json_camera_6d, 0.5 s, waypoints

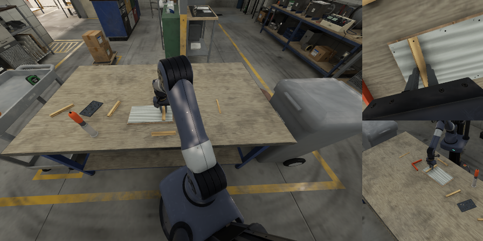R -124 -70 871, 0 60 80, -100 4 -4, 21. Base. Camera 688, 0 -60 -80
{"arm": {"position": [-0.124, -0.070, 0.871], "rotation": [0.056, 0.797, -0.602, -0.998, 0.043, -0.036], "gripper": 0.021}, "base": [0.000, 0.000, 0.000]}

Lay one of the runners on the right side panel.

{"arm": {"position": [-0.125, -0.066, 0.875], "rotation": [0.056, 0.797, -0.602, -0.998, 0.043, -0.036], "gripper": 0.000}, "base": [0.000, 0.000, 0.000]}
